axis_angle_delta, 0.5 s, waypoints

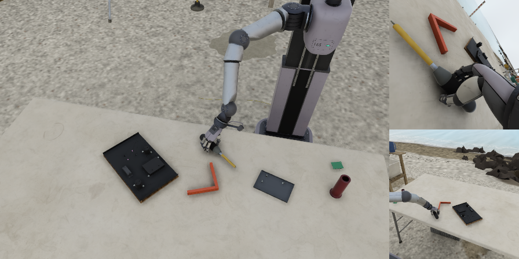R 551 -416 16, 0 0 -100, 78 -63 0, 48, tips 13 10 104, 17 71 106, 3 69 106, -10 69 102. Base. Camera 1401 -297 1125, -64 -15 -76, -22 98 -1

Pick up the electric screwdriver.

position: 0.0 0.0 0.1; rotation: 0.29 -0.03 0.96 0.1; gripper: 3.1; thumb: 0.0 0.7 0.0; index: 0.1 -0.9 0.0; middle: 0.0 -1.1 0.0; ring: 0.0 -1.0 0.0
base: 0.0 0.0 0.0
